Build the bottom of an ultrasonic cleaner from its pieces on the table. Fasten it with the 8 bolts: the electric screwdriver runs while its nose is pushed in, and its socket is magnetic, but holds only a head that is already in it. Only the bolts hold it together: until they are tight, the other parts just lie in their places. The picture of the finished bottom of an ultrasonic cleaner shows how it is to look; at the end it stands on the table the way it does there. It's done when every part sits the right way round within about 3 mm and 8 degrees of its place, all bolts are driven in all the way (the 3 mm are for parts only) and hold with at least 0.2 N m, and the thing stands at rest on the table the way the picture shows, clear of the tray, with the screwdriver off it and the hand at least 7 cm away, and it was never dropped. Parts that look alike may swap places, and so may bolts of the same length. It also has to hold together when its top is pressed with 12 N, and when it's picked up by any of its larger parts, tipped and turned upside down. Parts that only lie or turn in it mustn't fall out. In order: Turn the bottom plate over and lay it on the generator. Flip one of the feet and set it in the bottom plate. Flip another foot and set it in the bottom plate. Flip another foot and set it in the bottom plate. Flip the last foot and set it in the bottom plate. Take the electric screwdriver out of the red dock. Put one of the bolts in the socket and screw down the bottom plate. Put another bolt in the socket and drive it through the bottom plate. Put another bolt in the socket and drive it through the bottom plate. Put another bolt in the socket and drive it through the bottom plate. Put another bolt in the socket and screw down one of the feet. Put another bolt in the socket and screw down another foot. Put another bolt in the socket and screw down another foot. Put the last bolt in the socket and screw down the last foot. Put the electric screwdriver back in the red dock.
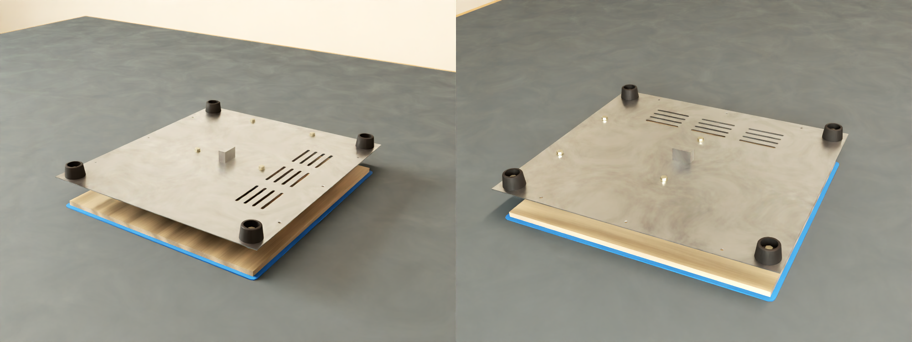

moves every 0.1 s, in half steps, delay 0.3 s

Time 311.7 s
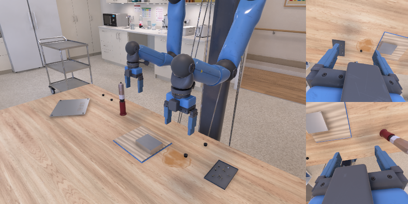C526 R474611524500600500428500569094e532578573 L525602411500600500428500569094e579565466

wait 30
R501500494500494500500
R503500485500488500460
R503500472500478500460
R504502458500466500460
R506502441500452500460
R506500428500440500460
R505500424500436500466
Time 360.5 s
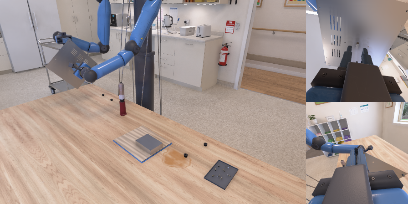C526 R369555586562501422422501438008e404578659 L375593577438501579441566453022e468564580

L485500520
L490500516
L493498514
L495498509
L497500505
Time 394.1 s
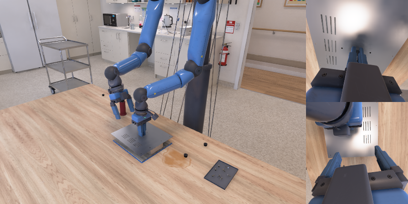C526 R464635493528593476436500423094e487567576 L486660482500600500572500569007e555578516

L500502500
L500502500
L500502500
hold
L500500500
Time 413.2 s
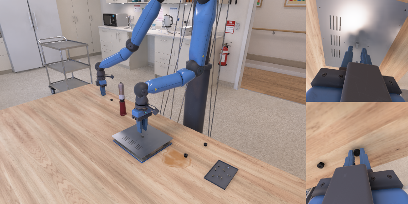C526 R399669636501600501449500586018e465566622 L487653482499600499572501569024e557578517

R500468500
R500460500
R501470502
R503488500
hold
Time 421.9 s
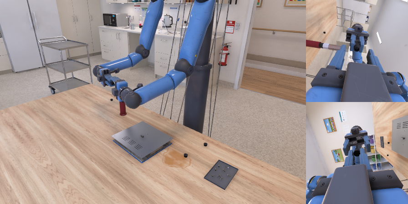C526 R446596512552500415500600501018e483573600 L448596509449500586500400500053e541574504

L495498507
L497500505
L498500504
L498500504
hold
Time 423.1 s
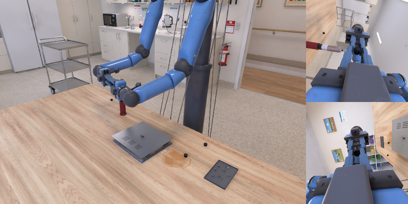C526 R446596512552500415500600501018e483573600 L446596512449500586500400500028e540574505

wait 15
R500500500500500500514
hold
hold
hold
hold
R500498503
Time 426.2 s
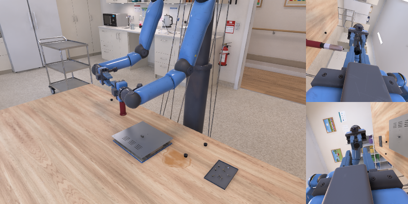C526 R442598520552503414499600503032e482573602 L448597508449503586498400502017e541574504

R486560578535500521500 L529548450466500481500
R483562584538500521500 L531554443464500478500
R479558582536498522500 L531556436461500478500
R477558583536498522500 L532558432460500476500
R478560587539500522500 L535560432460500476500
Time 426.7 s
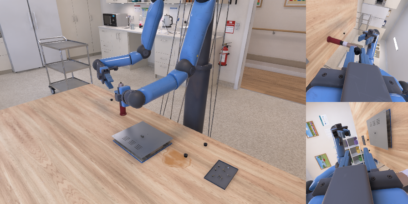C526 R439611539548534419483594530036e486575607 L456610496451533581483406529017e542573501

R478564590540500524500 L536562434460502476500
R479566595540500524500 L535560432460502476500
R480562596540500524500 L536556434461500478500
R480558599540498524500 L539554437461500478500
R475556598540498524500 L538552436461500478500
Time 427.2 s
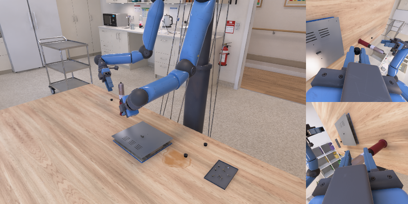C526 R433626561538566436466575557036e488576610 L464625479462567564466426558017e542573499

R472554595540500524500 L536550434461500478500
R472554592540500524500 L537550431460500476500
R475554590540500524500 L537550431460500476500
R478552587539500522500 L535548432461500478500
R478548580535500521500 L533546437465500479500
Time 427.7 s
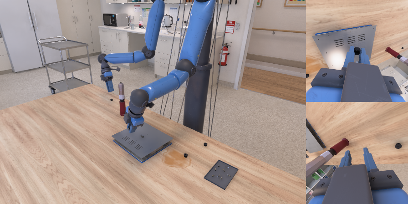C526 R426643590519593469452536580036e494577613 L476641459482593531452464580017e541572497

R479548566527500517500 L526542450472500484500
R485548551521500514500 L519538466480500488500
R489542534515500509500 L512534480486500493500
R494534515507498505500 L505528488492500496500
R498524504503498503500 L502518496
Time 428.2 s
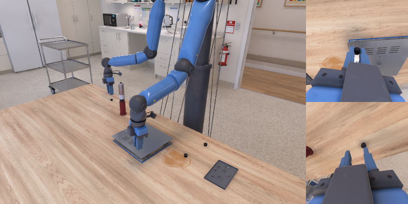C526 R420657610503600497449504586036e496577613 L484653443499600504449496586017e539571496

R500514500 L500510503
R499506498 L500506503
hold
hold
hold
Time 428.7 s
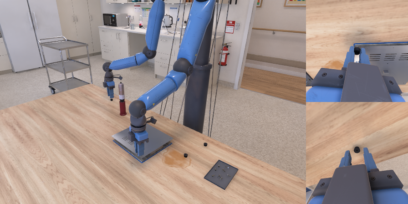C526 R419663612500600500449500586036e495577613 L485658442501600500449500586017e538571495

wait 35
R501500502500500500494 L503500500
R505506503 L512504505
R508512506 L520506509
R505514503500500500504 L514508507
R501516502 L504510505
R499516498 L498508501
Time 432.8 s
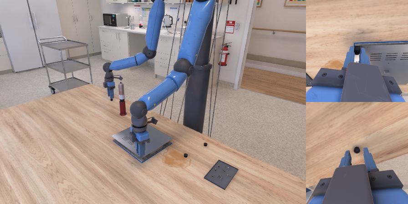C526 R420664613500600500449500586031e495577613 L487659443500600500449500586017e540572496

R499512498 L498506501
R502508499 L500506500
R503506500 L500506500
R503504500 L502504499
R500502500 L503502500
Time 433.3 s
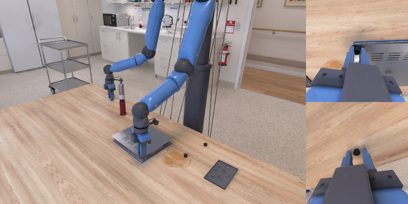C526 R420668613500600500449500586030e493577613 L488661444500600500449500586017e540572496

hold
hold
R500500500500500500470 L500500500500500500514
L501500502500500500510
hold
hold
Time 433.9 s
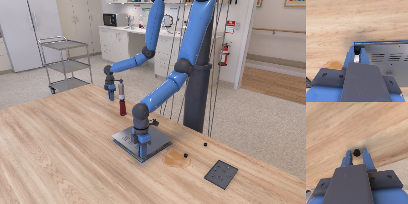C526 R420669613500600500449500586030e493577613 L488662443500600500449500586017e539571496

hold
hold
hold
L497498500
R500498500 L497494500
R500496500 L500488500
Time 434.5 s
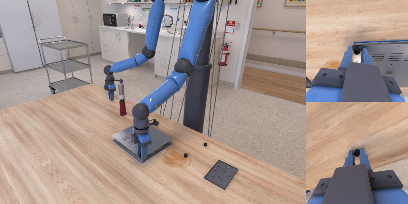C526 R420669613500600500449500586018e493577613 L488662444500600500449500586027e539571496

R501492502 L500484500
R501486502 L500474500
R502478499 L500468500
R499466498 L500478500
R499460498
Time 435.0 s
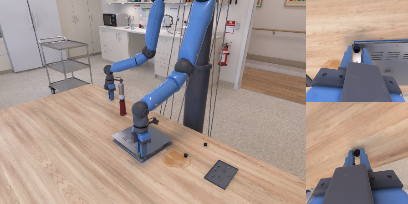C526 R421667613500600500449500586018e494577613 L488658443500600500449500586027e540572497

R499474498
hold
hold
hold
hold
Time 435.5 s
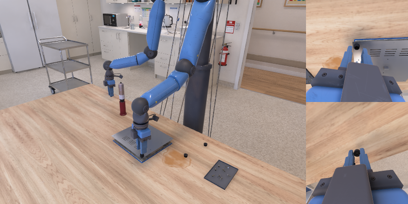C526 R420660613500600500449500586018e496577613 L488655443500600500449500586027e541572498

hold
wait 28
R500494500 L500496503501500502500
R502488499 L498492504504500502537
R505480491495500497500 L496486511507500502500
R508470478488500492500 L490478519511500507500
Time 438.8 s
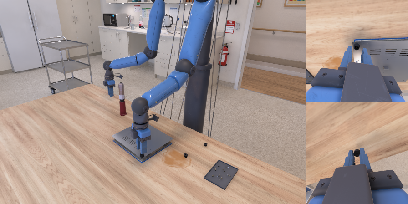C526 R420660613500600500449500586018e496577613 L488655443500600500449500586027e541572498

R509460467479500486500 L484472528517500512500
R513456456466500481500 L479466535523500512500
R518456444457500476500 L477462542527500514500
R523458430450500471500 L474460547530500517500
R524456421445500467500 L472458551531500519500
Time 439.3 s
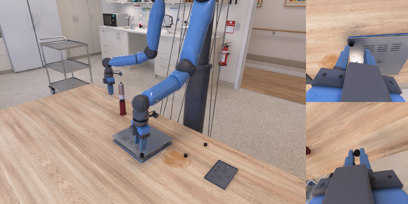C526 R422654608506599491449511585018e496577613 L485650448495599509449490585049e542573499

R524450419442500464500 L469456551531500519500
R523446417444500466500 L469456551532500517500
R518446418452500472500 L471456550532502517500
R520448417460502476500 L471456550531500519500
R523448411465502479500 L469456551531500519500
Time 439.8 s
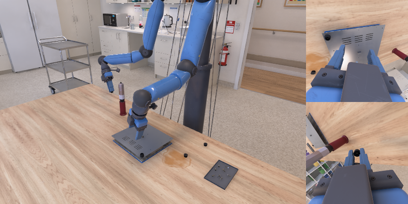C526 R429640587534576444461565565018e485575615 L477638462478590538454456577064e543573498

R522450410472500484500 L471456550531500519500
R518450415476500486500 L473458546531500519500
R517452416479500486500 L471458544530500517500
R518452415480500488500 L468454547532500517500
R520448414480502488500 L468452547532500517500
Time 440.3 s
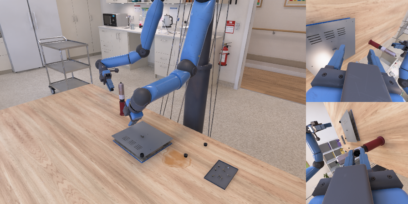C526 R434626563546546424476589540018e483575612 L468626476464570561464429560064e543573498

R519444412479502486500 L473450546531500519500
R519444412477500488500 L474450544531500519500
R518448415478500489500 L474452544532500520500
R519452420480502488500 L473454543532500520500
R519454420480502488500 L474454544532500517500
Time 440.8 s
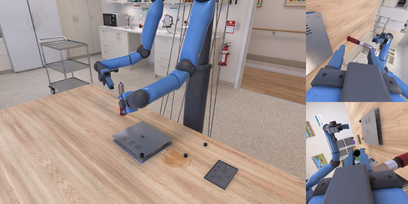C526 R439613542550528418486596524018e485575608 L461614487455546577477411539064e542573499

R519458428483502488500 L476454543528500516500
R516464440485502491500 L477458542524500514500
R513474459489502493500 L479468538520500512500
R507484474493500495500 L482478535515500509500
R503492487 L486488530507500505500
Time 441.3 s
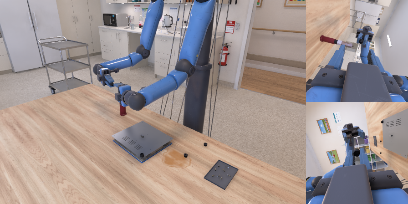C526 R445599518551505414497600505018e484574601 L453600500450511586494401509064e541573501

L488494523
R500498500 L490498516
L495500509
L499500506
L500500503
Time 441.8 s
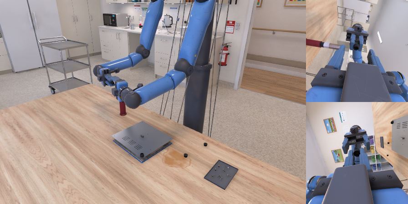C526 R446596513551500414500600501018e484574600 L449596508449501586500400501064e540573503

hold
R500500500
hold
hold
hold
hold
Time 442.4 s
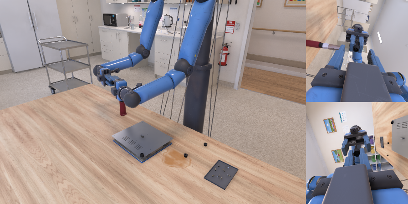C526 R446596513551500414500600501018e484574600 L448596510449501586500400501064e540573504

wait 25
L501500502501500502464
L503502503
L502504506
L498502510
L493500511
L493498511
L495498509
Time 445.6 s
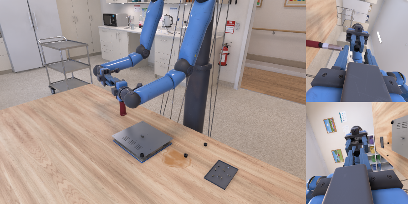C526 R446596513551500414500600501018e484574600 L448596510449500586501400500039e540574504

L497500505
L497500503
L498500501
L500500503
L501500502500500500472
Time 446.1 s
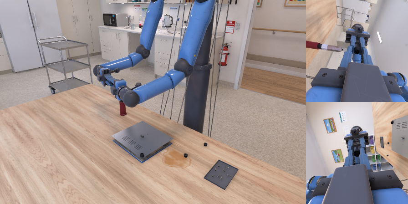C526 R446596513551500414500600501018e484574600 L446596513449500586501400500028e540574505

hold
hold
hold
L500500500
hold
hold
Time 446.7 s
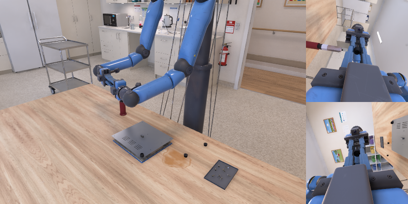C526 R446596513551501414500600501018e484574600 L446596513449500586501400500018e540574505

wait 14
R500500500500500500515
R500500500500500500514
hold
hold
hold
hold
R501498502
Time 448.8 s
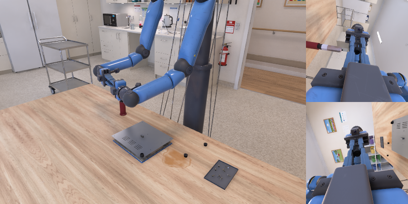C526 R446596513551500414500600501029e484574600 L446596513449500586501400500017e540574505

R498498504
R495498509
R490498516 L503500497
R488500523 L506500492
R486500527 L508498488
R486500524 L507502486497500497500
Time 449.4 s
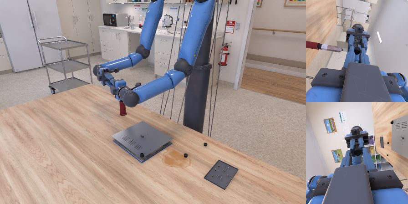C526 R445596515551500414500600501032e483574601 L446596513449500586501400500017e540574505

L504510489493500495500
L500522490485500491500
R500500500 L499540486475500485500
L495556478464500478500
L493568472454500473500
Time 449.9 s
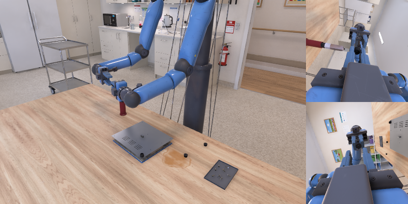C526 R442596520551500414500600501032e482574602 L448598510449504586498400504017e540574504

L493576469448500471500
L493580467445500470500
L494580464443500469500
L494578464444500466500
L494578461441500466500
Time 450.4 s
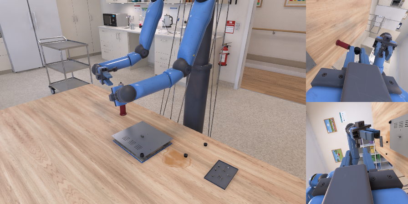C526 R442596520551500414500600501032e482573602 L446616503456549576475413542017e538573503

L500580456438500465500
L505578452441498466500
L506570457446498469500
L504562463453500474500
L502556470464500481500
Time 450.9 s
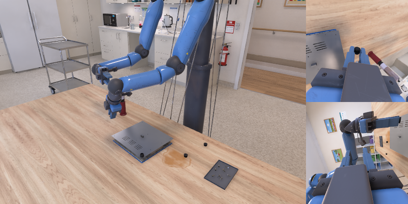C526 R442596520551500414500600501032e482573602 L446641490483593531452464580017e527569504

L502548477476500486500
L504538486485500491500
L503526495492500496500
L503516500496500498500
L501508502
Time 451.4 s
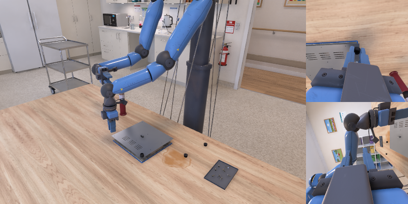C526 R442596520551500414500600501032e482573602 L446655483500600502449498586017e516563505

hold
L501502502
hold
hold
L500498500
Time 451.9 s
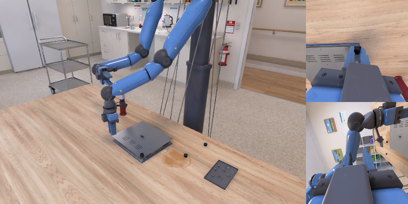C526 R442596520551500414500600501032e482573602 L446658483501600500449500586017e514562505

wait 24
L505502503
L513506510
L514508511
L507508505
L501508502
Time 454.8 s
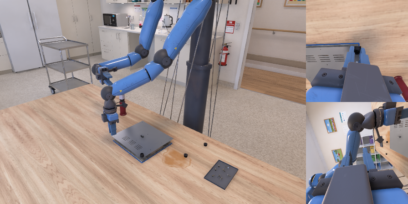C526 R442596520551500414500600501032e482573602 L447658483501600500449500586017e516563505

L498508501
L498508501
hold
L500500500
L503502500500500500515
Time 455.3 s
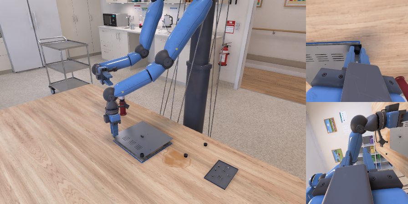C526 R442596520551500414500600501032e482573602 L449661485501600500449500586017e515563506

L503502500500500500510
L500500500
hold
hold
hold
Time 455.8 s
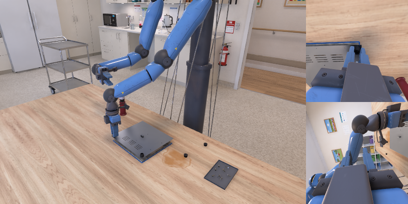C526 R442596520551500414500600501032e482573602 L449662485501600500449500586024e515563505

hold
L500498500
hold
L500494500
L499486498
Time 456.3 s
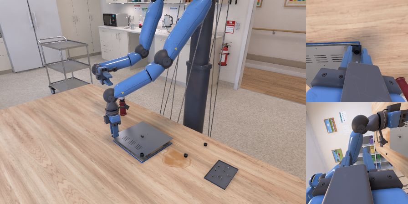C526 R442596520551500414500600501032e482573602 L449662485501600500449500586027e515562505

L500478497
L502470499
L500474500
hold
hold
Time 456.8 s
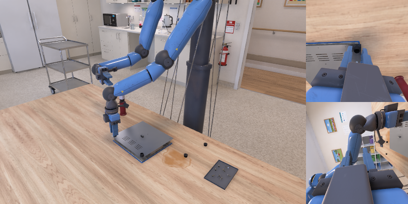C526 R442596520551500414500600501032e482573602 L448659484501600500449500586027e517564506

L500500500
hold
hold
hold
hold
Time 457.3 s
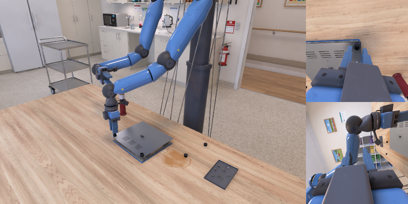C526 R442596520551500414500600501032e482573602 L448655484501600500449500586027e518565507

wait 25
B500501500
B499505501
B497512503
B495520505
B494526506
B493532507
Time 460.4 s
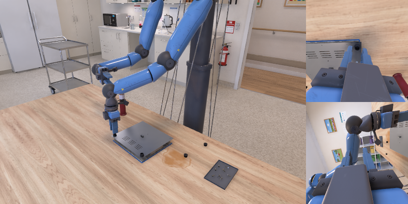C526 R442596519551500414500600501032e483573601 L449655484501600500449501586027e519565506

B492538508
B490543509
B489547510
B488550511
R504498499 B488552512
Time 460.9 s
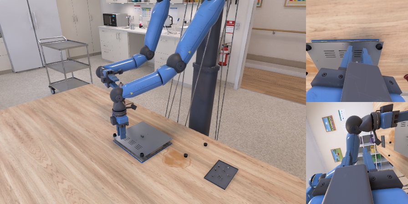C526 R455596505553500415500600501032e493573588 L462655470501600500447501585027e532565493

B487553513
B487555513
B488554512
B488553511
B488550511
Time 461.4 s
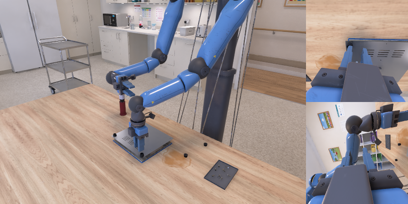C526 R481596477558500418500600501032e517574560 L490655443501600500443500582027e561565468

B489547511
B491542510
B491538508
B492533507
B494527506
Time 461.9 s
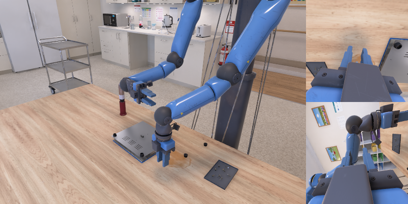C526 R506596454561501421500600501032e538574538 L516655419501600500439500579027e585565448

B496520505
B497512503
B499505501
hold
hold
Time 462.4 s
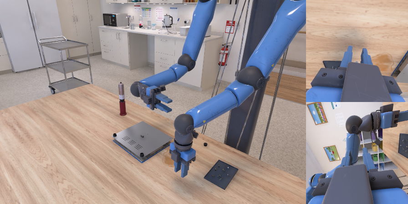C526 R520596441563501422500600501032e548574528 L531655407500600500437500578027e597565439

hold
hold
hold
hold
hold
